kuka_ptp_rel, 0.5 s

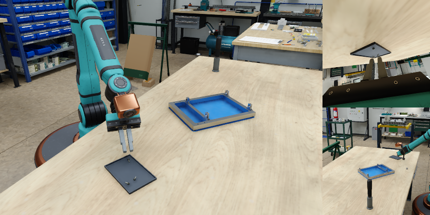R joints 41 -7 134 -92 11 101, 498 -440 49, 46 -66 -59, 82 58 0, 10. Base. Camera 812 -1023 518, -29 85 -44, 94 33 0

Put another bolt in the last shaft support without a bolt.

PTP_REL {A1 0.00, A2 1.29, A3 1.24, A4 -12.05, A5 0.63, A6 12.31}
